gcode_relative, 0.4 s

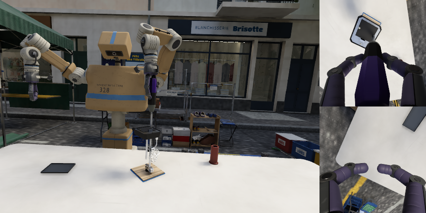R 351 -339 292, 0 0 -100, 87 49 0, 14, tips 0 -16 130, 0 15 131. L 422 275 351, 5 7 -100, -94 35 -2, 27, tips 0 23 145, 0 -21 146. Base. Camera 1155 336 409, -99 -3 -14, -4 100 4

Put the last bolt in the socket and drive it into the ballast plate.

T1 G91 G1 X0.0 Y0.0 Z0.0 A0.0 B0.0 C0.0 S14.7
T2 G91 G1 X0.5 Y0.1 Z-1.3 A0.0 B0.0 C0.0 S11.7
